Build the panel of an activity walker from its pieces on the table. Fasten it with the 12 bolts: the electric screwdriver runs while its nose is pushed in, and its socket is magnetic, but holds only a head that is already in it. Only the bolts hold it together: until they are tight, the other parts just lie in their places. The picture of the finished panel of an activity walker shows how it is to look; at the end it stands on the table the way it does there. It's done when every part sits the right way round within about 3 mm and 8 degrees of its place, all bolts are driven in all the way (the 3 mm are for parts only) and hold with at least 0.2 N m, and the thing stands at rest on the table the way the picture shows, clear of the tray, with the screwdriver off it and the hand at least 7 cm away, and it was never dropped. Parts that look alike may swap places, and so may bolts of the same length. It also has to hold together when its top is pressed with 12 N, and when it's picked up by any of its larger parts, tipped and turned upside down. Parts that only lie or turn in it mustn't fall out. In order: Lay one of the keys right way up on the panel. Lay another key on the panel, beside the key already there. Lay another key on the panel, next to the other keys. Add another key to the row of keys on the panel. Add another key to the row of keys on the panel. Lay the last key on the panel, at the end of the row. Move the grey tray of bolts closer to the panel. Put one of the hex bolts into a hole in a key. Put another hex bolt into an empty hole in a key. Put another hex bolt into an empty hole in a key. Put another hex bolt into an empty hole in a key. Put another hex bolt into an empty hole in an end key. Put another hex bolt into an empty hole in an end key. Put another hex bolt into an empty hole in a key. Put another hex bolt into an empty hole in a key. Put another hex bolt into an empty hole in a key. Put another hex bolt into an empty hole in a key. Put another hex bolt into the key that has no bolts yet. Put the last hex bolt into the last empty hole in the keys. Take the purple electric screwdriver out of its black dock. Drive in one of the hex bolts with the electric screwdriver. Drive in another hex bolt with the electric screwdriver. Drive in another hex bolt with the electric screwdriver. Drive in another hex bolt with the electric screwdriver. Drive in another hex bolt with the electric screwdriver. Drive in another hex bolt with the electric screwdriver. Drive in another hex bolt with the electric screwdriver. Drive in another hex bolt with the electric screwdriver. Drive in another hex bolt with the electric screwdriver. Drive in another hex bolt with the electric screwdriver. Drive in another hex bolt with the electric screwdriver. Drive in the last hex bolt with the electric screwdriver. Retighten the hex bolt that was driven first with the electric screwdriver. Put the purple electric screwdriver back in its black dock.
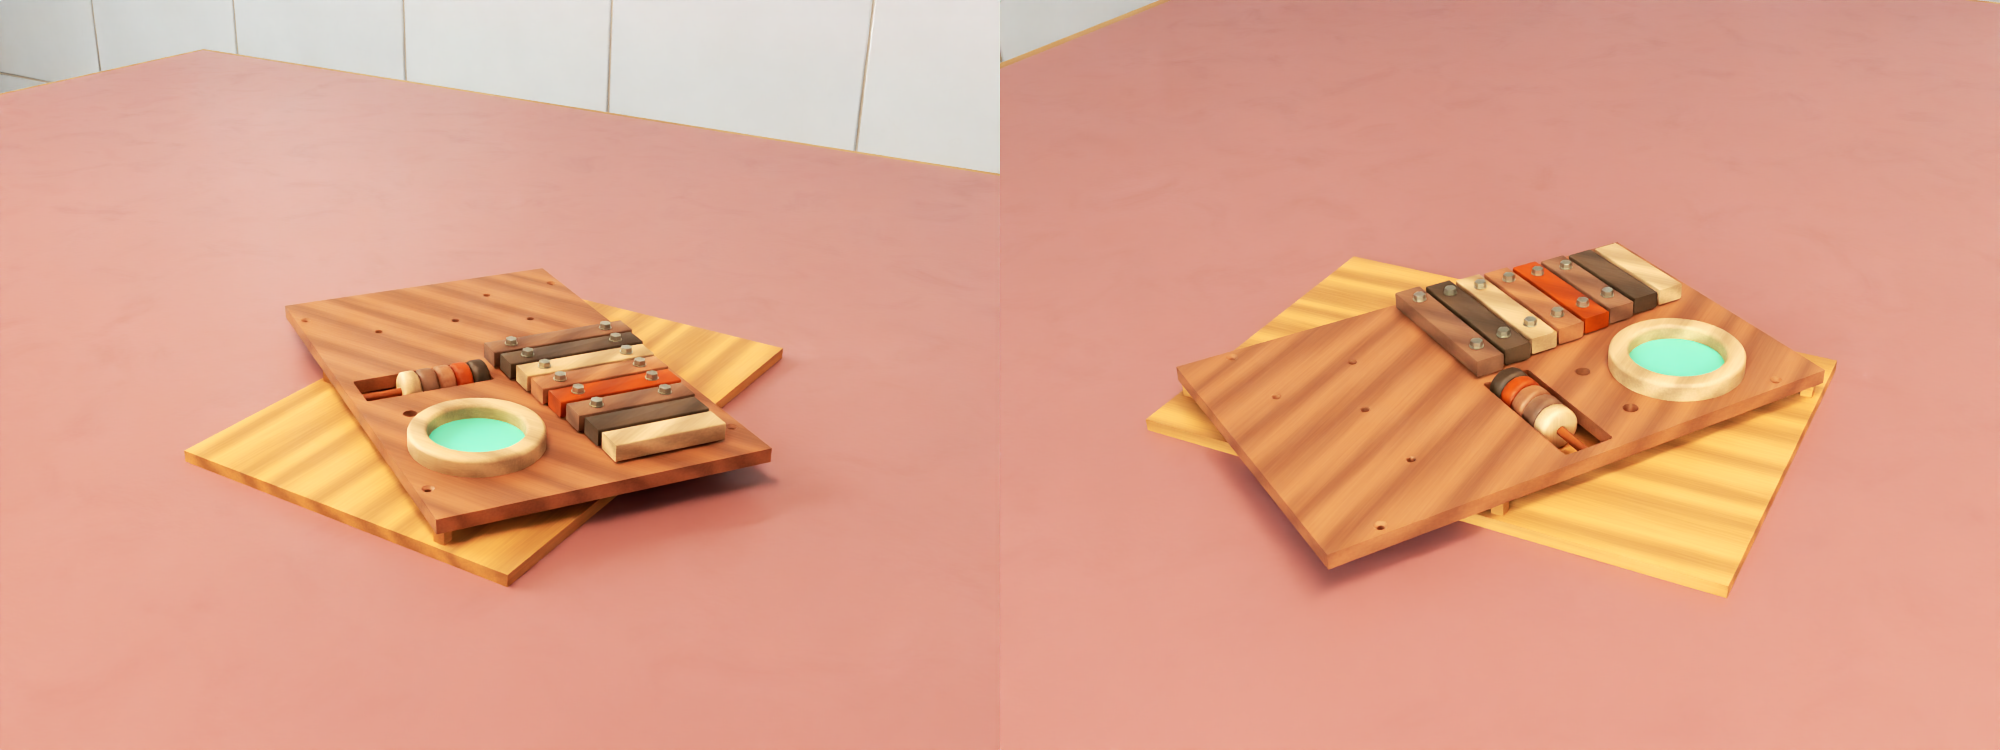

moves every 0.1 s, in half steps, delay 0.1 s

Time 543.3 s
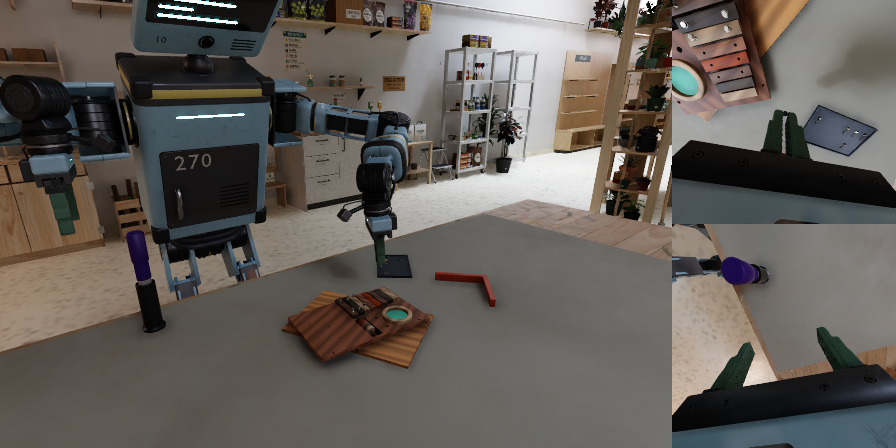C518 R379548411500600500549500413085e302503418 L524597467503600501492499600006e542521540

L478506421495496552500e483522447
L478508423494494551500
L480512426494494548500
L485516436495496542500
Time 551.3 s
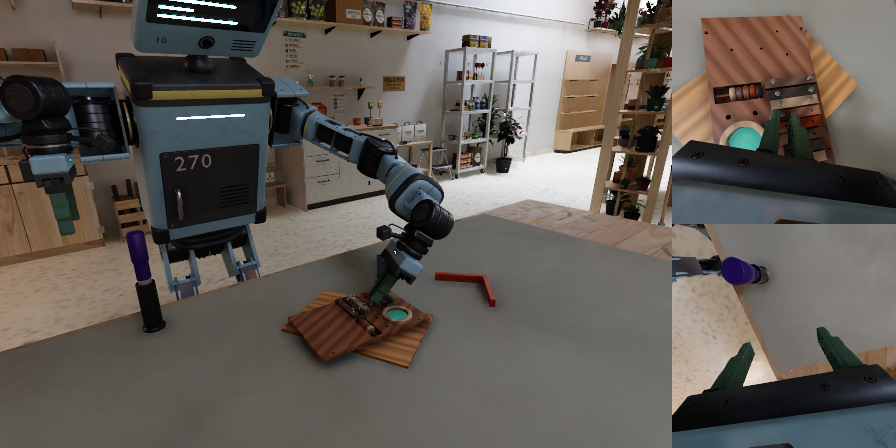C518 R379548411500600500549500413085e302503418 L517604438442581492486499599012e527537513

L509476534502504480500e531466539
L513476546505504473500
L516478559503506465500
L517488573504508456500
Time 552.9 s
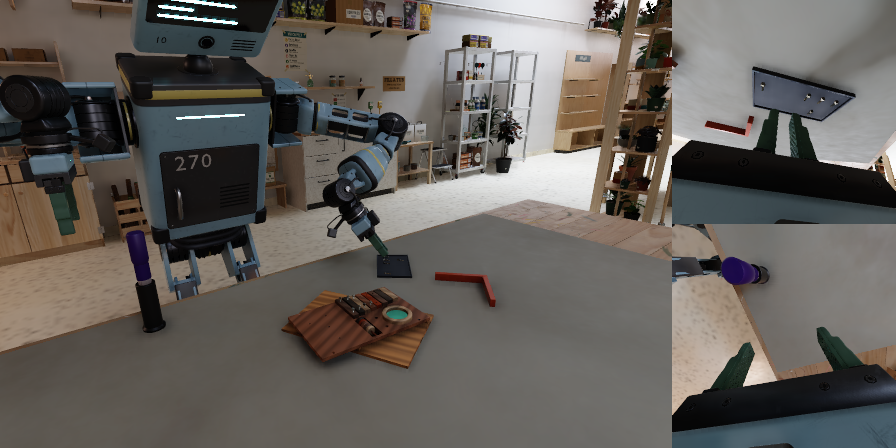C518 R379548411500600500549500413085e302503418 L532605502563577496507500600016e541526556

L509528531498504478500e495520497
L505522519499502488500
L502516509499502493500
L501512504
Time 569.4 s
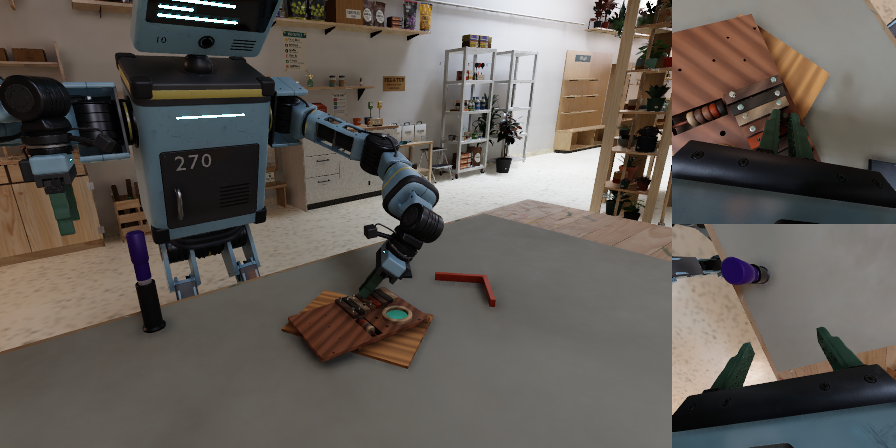C518 R379548411500600500549500413085e302503418 L511606447440580507511500599012e529535514

L500486500
L503480508499500496500
L506478518499500488504
L512476531498500481500
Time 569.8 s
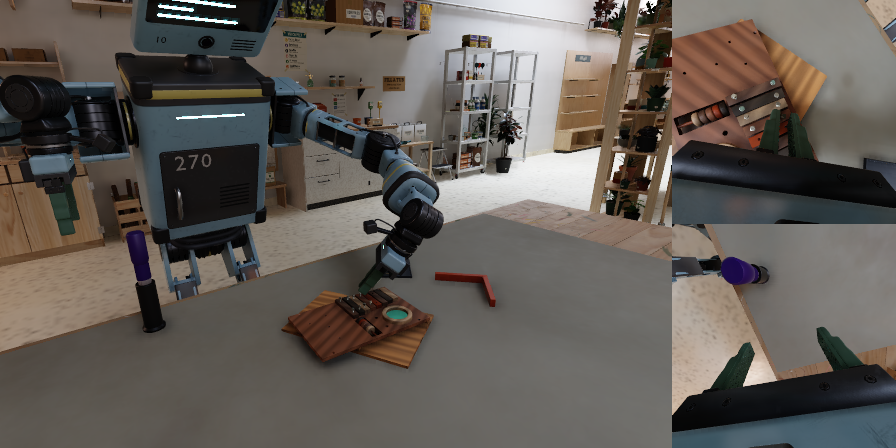C518 R379548411500600500549500413085e302503418 L511603448441581507511500599012e531533516

L516476543497500474500
L522478557497498464500
L525482570495498455500
L527488576494500451500e528452574
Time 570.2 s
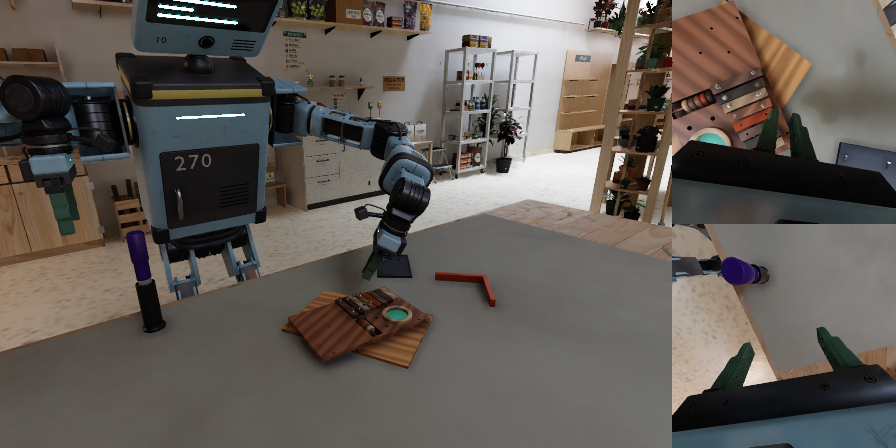C518 R379548411500600500549500413085e302503418 L515599457459591505510499599016e538525528

L526492579496500450500
L528494580496498450500
L529498579494498451500
L529502579496500450500
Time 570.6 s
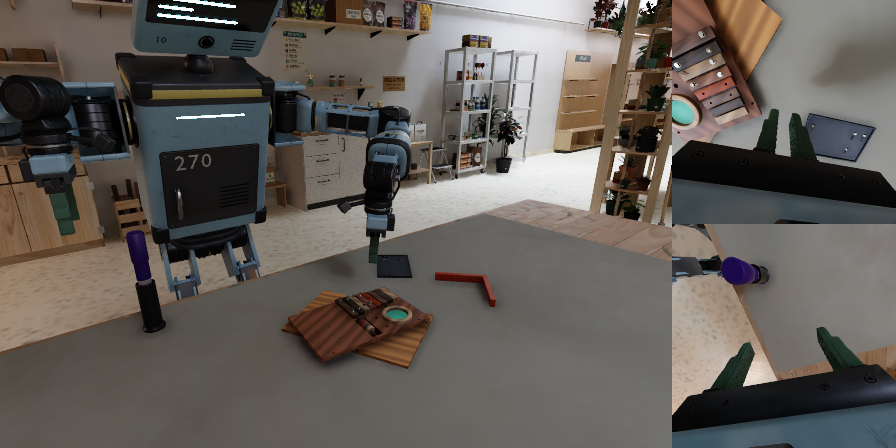C518 R379548411500600500549500413085e302503418 L521597475496600501509499600016e543517545

L529506579496500450500
L529512579496498450500
L529520579496498450500
L528528574497500451500
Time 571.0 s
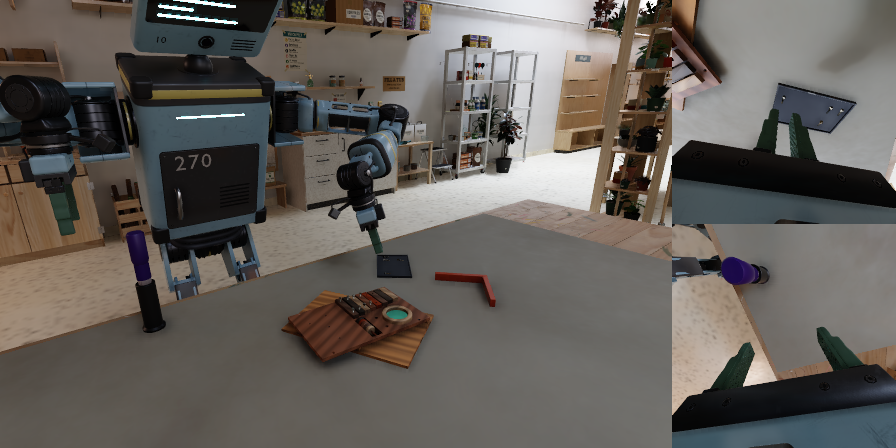C518 R379548411500600500549500413085e302503418 L528598494538592497507500600016e543518558

L527534570497500454500e494528512
L523534558496500460500
L518532545498500468500
L512530531498500478500
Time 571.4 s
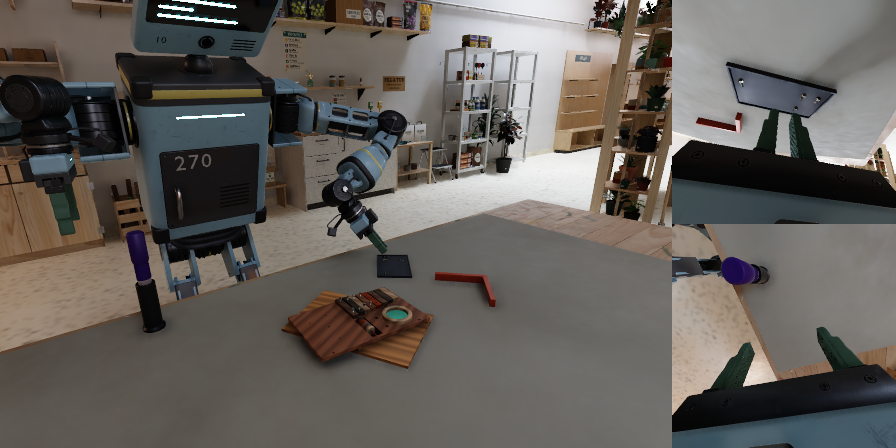C518 R379548411500600500549500413085e302503418 L533605509566575495507500600016e541525560

L508524519499500488500
L503516510501500494500
L500510503500500497500
L500506500
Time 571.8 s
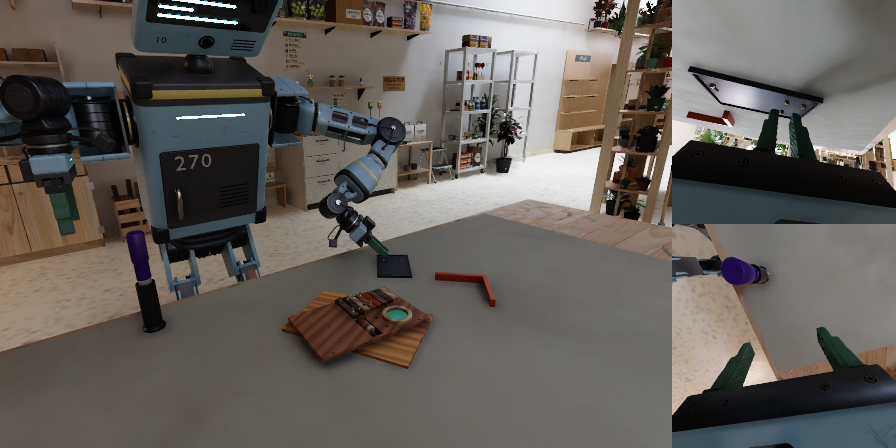C518 R379548411500600500549500413085e302503418 L534610513572569495507500600016e541528559

hold
hold
hold
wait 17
L500502500500500500495
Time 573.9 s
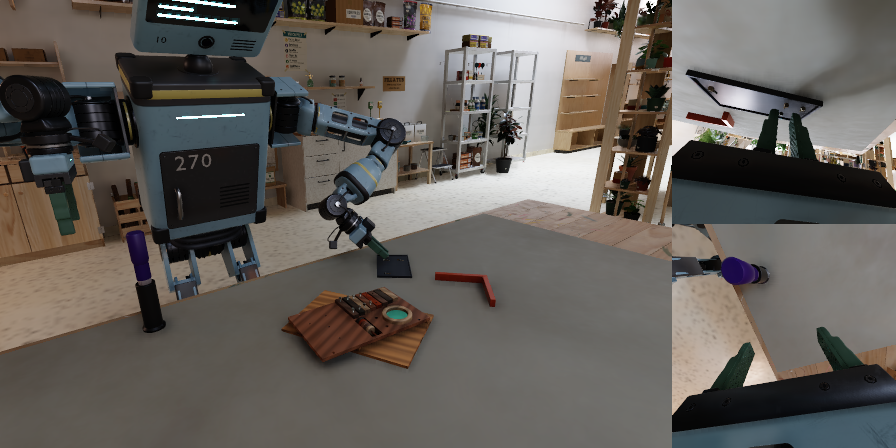C518 R379548411500600500549500413085e302503418 L535610513572569495507500600016e541528559

hold
L500504500
L499506498
L499510498
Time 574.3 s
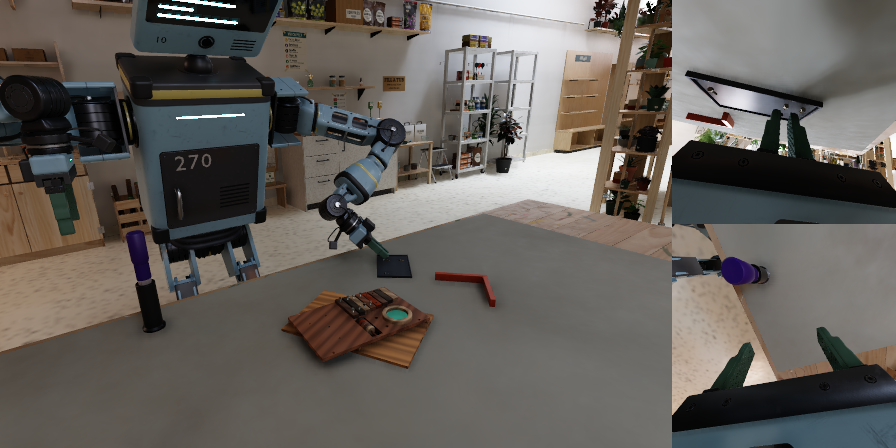C518 R379548411500600500549500413085e302503418 L535611513572569495507500600011e541529559

L500510500
L500508500
L500506500
L500504500
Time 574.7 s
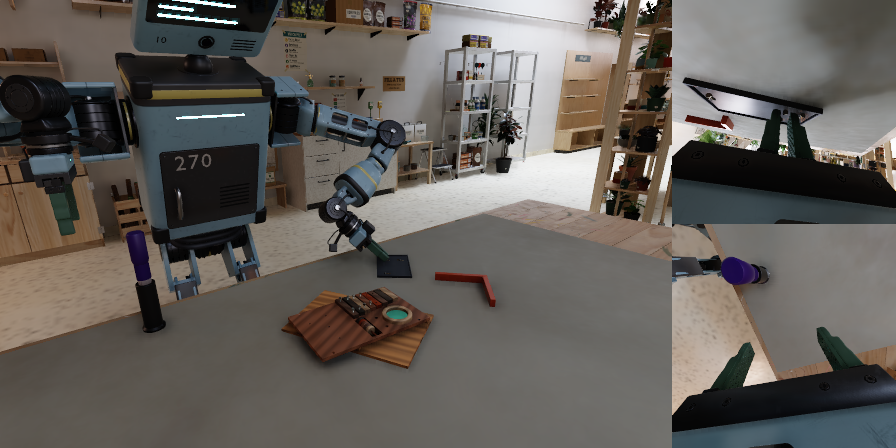C518 R379548411500600500549500413085e302503418 L534613512572569495507500600011e540530558

hold
L500502500500500500489
hold
hold
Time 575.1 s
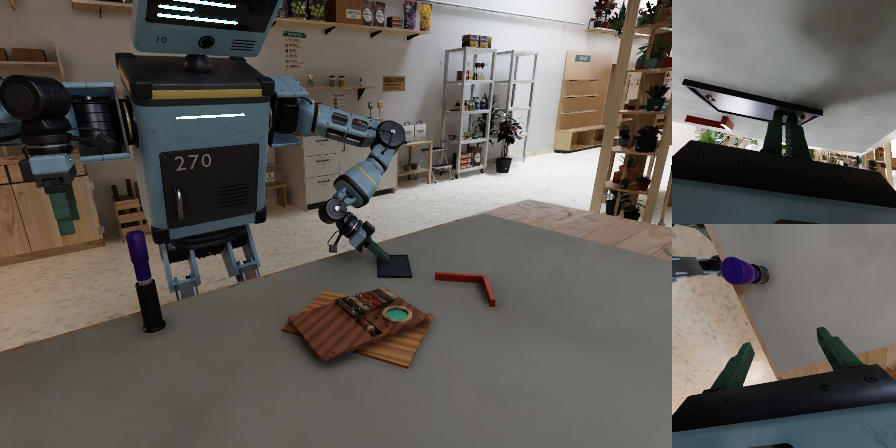C518 R379548411500600500549500413085e302503418 L534613512572569495507500600006e540530558

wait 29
L500500500
L500498500
L499488496500500503500
L497478490501500507500
L494470477501498514500
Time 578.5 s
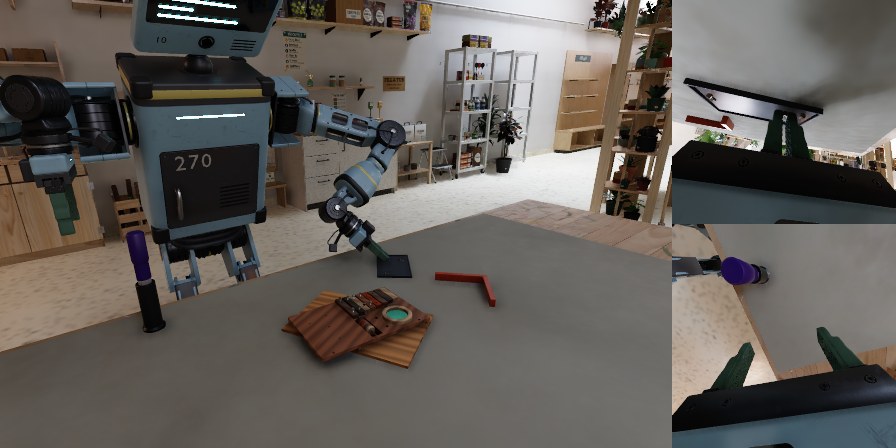C518 R379548411500600500549500413085e302503418 L534611512571570495507500600006e541528559

L493462459502496522500
L491458443502494532500
L487456429502492542500
L484462418502490547500e508462471
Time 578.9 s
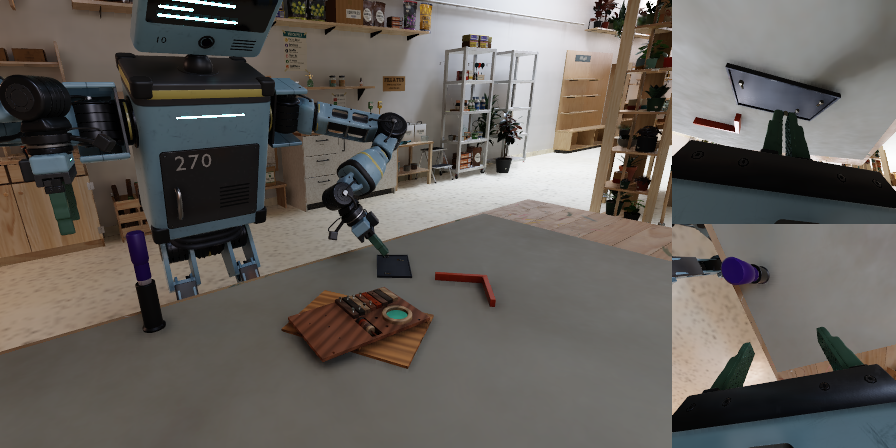C518 R379548411500600500549500413085e302503418 L533604504559581498504500600006e542523559

L482470412501490550500
L480478411501492553500
L480486411499492554500
L479494409497490554500
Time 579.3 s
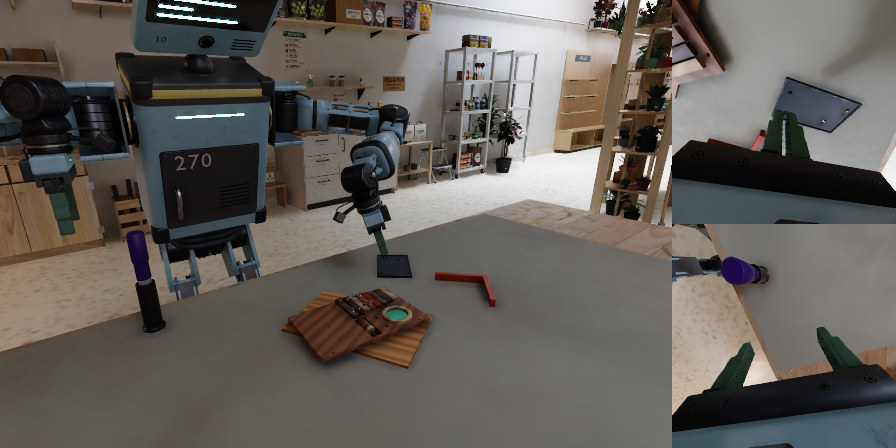C518 R379548411500600500549500413085e302503418 L529597485526597502497499600006e543517551

L478500411497490551500
L478506411497490551500
L479510412495490552500
L482512412493490552500
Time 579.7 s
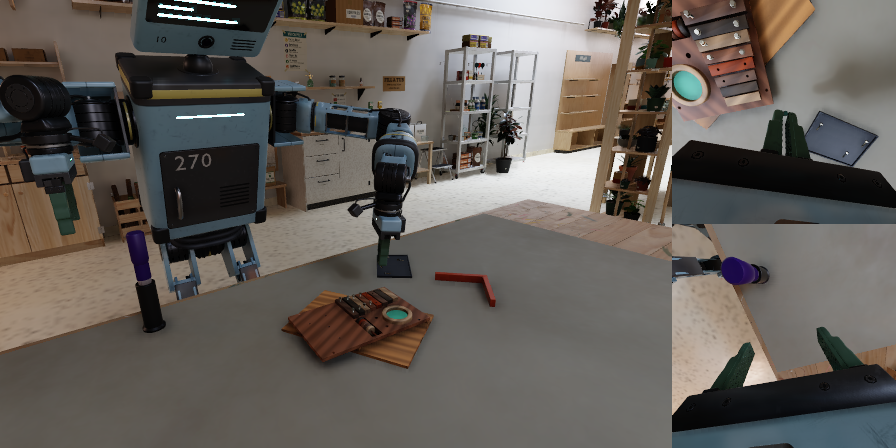C518 R379548411500600500549500413085e302503418 L525597465486599500490499600006e541520538

L484514418493490546500
L486520427494492541500
L488522440495494532500
L492522461496496524500
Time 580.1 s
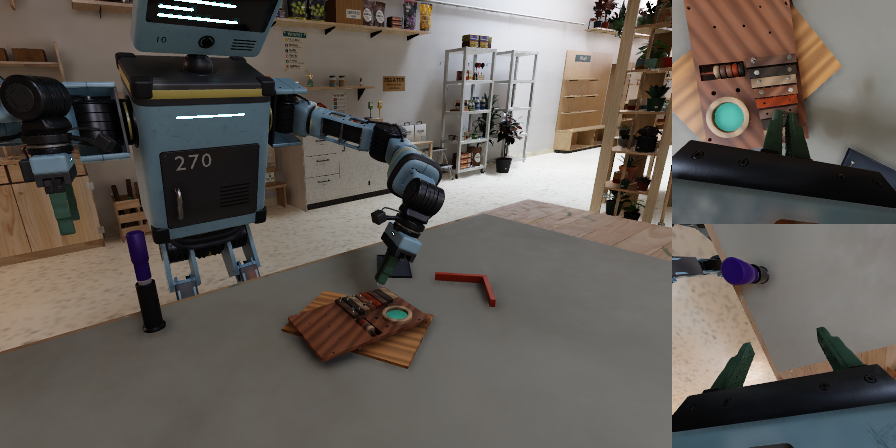C518 R379548411500600500549500413085e302503418 L521601445450586492484499599006e533532520

L494520477498496514500
L499516488499498506500
L500510497
L501506502e502496499
